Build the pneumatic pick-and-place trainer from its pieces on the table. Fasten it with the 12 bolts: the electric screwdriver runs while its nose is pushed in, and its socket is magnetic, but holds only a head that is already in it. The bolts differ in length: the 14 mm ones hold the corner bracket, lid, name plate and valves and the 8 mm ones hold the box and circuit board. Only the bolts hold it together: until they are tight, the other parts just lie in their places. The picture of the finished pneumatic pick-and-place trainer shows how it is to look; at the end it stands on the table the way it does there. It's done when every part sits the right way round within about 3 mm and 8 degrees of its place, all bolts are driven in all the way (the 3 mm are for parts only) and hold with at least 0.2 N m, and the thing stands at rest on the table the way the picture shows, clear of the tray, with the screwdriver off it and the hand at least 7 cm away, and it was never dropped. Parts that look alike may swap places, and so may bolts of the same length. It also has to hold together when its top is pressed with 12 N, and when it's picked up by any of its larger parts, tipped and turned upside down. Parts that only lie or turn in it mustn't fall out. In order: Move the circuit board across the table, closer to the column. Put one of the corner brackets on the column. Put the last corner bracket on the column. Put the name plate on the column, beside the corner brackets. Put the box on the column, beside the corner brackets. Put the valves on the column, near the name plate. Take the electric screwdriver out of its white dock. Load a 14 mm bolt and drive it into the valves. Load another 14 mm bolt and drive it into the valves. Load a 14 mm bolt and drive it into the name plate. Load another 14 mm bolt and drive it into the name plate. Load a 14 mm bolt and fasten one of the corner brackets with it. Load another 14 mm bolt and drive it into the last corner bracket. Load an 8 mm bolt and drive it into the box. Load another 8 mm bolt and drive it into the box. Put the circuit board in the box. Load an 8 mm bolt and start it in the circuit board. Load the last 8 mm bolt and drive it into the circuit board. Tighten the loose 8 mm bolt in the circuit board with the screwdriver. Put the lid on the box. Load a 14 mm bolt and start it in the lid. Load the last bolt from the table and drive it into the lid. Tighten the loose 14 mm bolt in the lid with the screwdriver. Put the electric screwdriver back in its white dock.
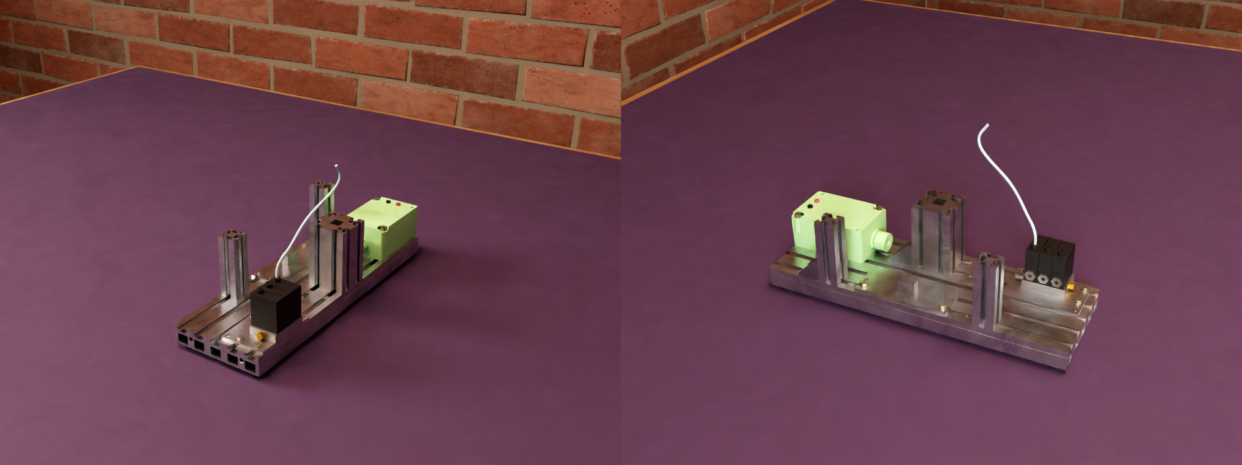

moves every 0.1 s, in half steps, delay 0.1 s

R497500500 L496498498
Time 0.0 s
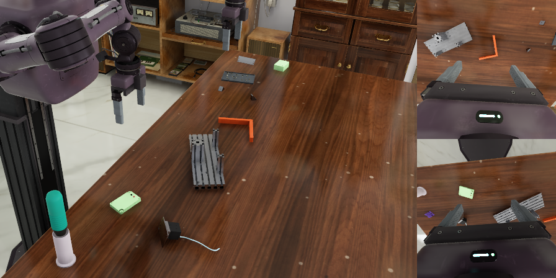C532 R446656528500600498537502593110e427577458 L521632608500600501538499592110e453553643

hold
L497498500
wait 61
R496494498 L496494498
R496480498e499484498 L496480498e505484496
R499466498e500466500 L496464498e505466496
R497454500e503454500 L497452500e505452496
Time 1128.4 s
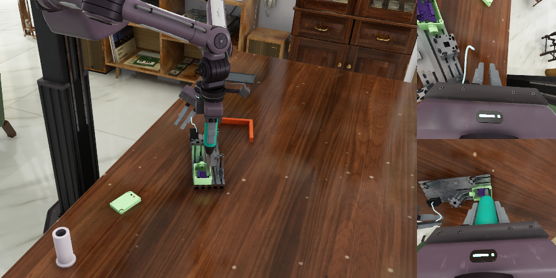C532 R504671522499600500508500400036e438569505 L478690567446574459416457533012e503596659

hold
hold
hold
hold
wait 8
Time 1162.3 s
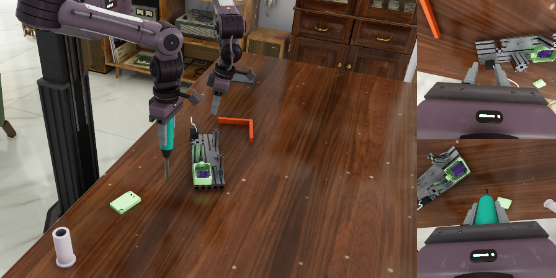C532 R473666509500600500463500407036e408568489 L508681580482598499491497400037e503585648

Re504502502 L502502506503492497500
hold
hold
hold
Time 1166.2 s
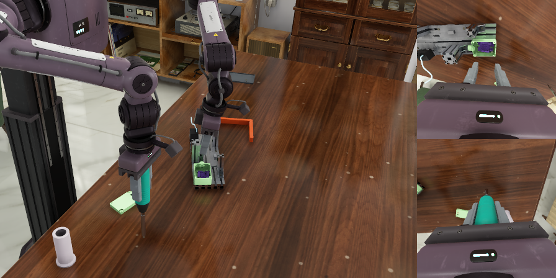C532 R463666452500600500463500407036e397569433 L499682523484599500496500400037e493583589

hold
hold
hold
hold
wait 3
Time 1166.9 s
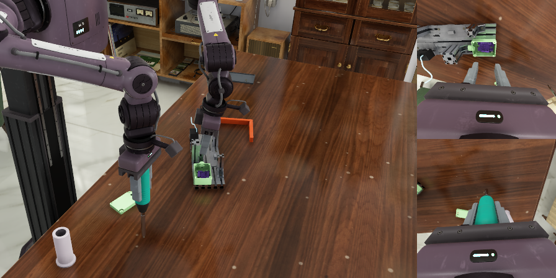C532 R463666452500600500463500407036e397569433 L499682523484599500496500400037e493583589

hold
hold
hold
hold
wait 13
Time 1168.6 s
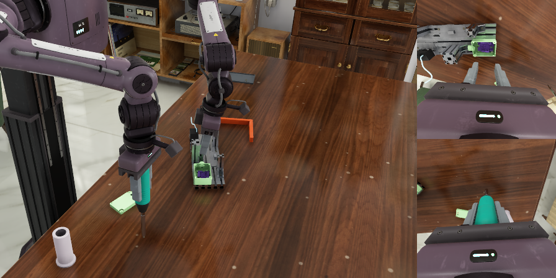C532 R463666452500600500463500407036e397569433 L499682523484599500496500400037e493583589

hold
hold
hold
hold
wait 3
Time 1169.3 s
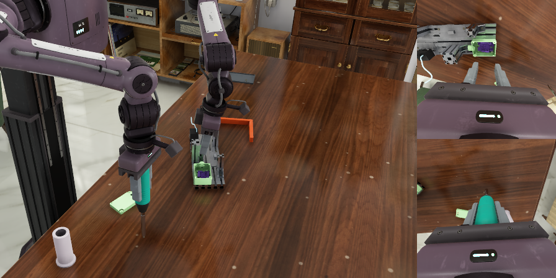C532 R463666452500600500463500407036e397569433 L499682523484599500496500400037e493583589

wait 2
L500504506
L504510507
L508526509
L508544509
L505550509
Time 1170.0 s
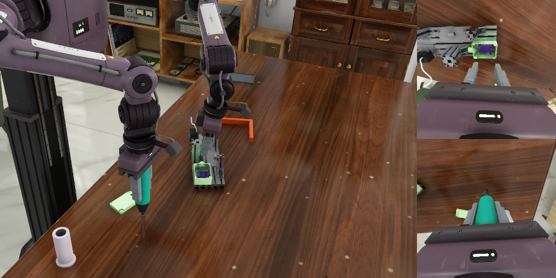C532 R463666452500600500463500407036e397569433 L500685524484599500496500400037e493585589

L501546507
L498536504
L497524503
L497512503
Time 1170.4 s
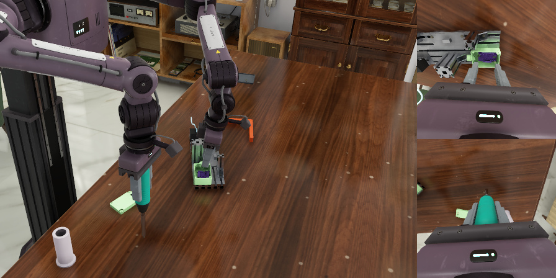C532 R463666452500600500463500407036e397569433 L501695525483599500496500400037e492591587

hold
hold
hold
hold
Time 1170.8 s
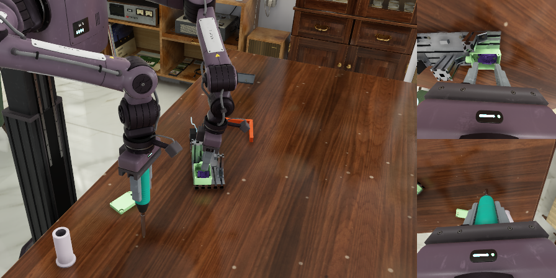C532 R463666452500600500463500407036e397569433 L500697525484599500496500400037e492592587

hold
hold
hold
hold
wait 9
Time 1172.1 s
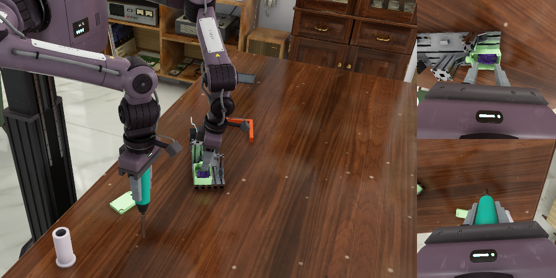C532 R463666452500600500463500407036e397569433 L500697525484599500496500400037e492592587

hold
hold
hold
hold
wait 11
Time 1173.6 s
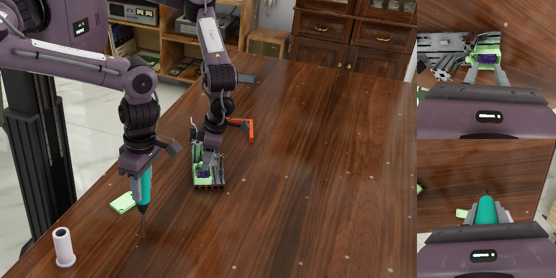C532 R463666452500600500463500407036e397569433 L500697525484599500496500400037e492592587

hold
hold
hold
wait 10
L500504503
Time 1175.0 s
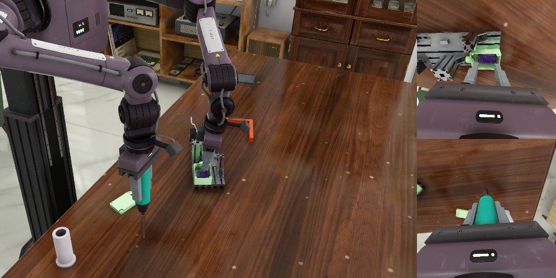C532 R463666452500600500463500407036e397569433 L500697525484599500496500400037e492592587

L500516503
L500524503497498500500
L501526502
L501524502
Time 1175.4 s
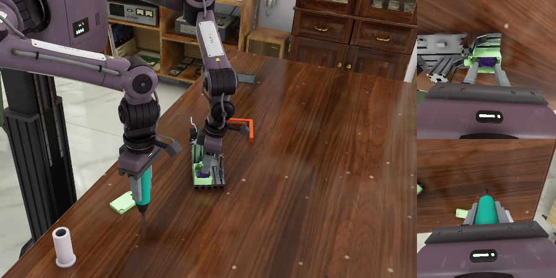C532 R463666452500600500463500407036e397569433 L501701525484599499497499400037e491594586

L498520501
L497512503
hold
hold
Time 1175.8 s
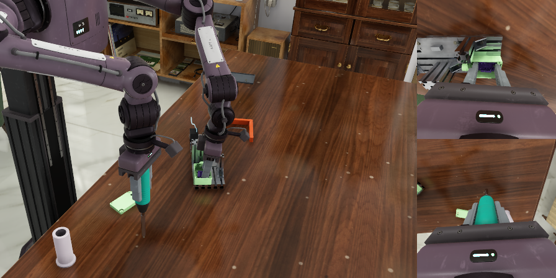C532 R463666452500600500463500407036e397569433 L501705525484599499497499400037e490597585

hold
hold
hold
hold
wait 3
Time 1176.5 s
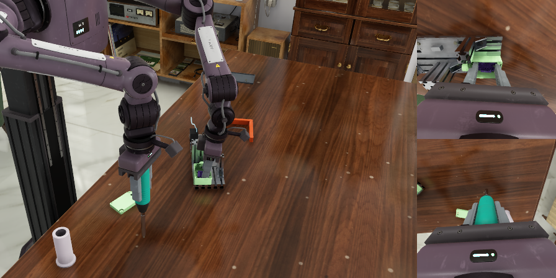C532 R463666452500600500463500407036e397569433 L501705525484599499497498400037e490597585

hold
hold
hold
hold
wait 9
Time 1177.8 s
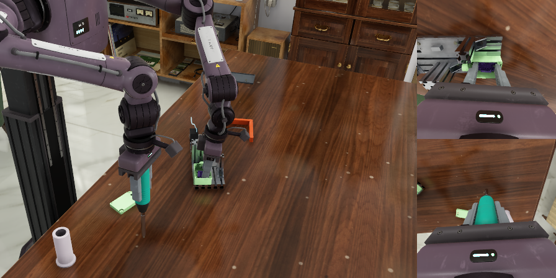C532 R463666452500600500463500407036e397569433 L501705525484599499497498400037e490597585

hold
hold
hold
hold
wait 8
